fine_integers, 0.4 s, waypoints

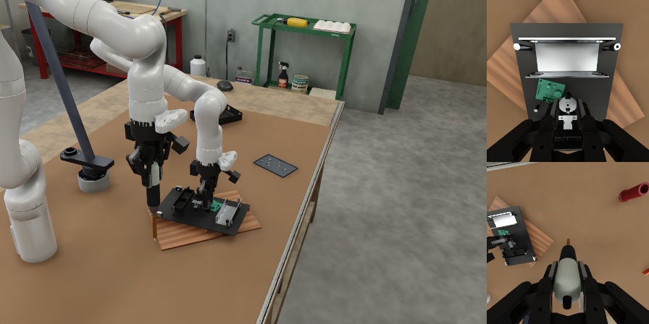R 400 -276 311, 1 0 -100, -14 -99 0, 31. L 427 -13 75, -1 -2 -100, 5 -100 2, 27. Camera 830 -972 829, -25 82 -51, 94 33 6
39965,-27587,31080,31332,-2138,102,3071,42721,-1252,7463,31243,716,-123,2670

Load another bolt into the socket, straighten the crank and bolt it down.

39967,-27586,31175,31336,-2140,99,2066,42706,-1261,7031,31207,716,-142,0
